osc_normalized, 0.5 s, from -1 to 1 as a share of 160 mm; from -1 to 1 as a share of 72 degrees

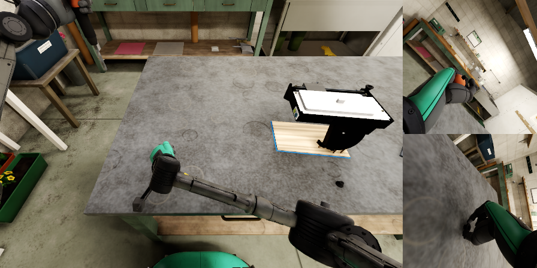R 437 95 17, 34 -33 -88, 70 71 1, 9, tips 15 29 125, 15 62 125, 6 43 70, -10 40 63, -21 40 57. L 690 248 446, 49 -87 9, -86 -50 -8, 0, tips 36 -63 103, 20 -36 70, 6 -35 70, -9 -32 64, -22 -32 59. Base. Camera 136 -1 531, 64 -1 -77, -1 -100 0

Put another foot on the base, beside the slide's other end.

[-0.006, 0.000, -0.008, -0.003, -0.003, -0.003, 0.73, -0.003, -0.036, 0.004, -0.003, 0.034, 0.007, 0.000, 0.000, 0.000, 0.000, 0.000, 0.000, 0.000, 0.000, 0.000, 0.000, 0.000, 0.000, 0.000, 0.000, 0.000, 1.00, 0.000, 0.000, 0.000, 0.000, 0.000, 0.000, 0.000, 0.000, 0.000, 0.007, 0.005, -0.004, 0.000, 0.000, 0.000, 0.000, 0.000, 0.000]
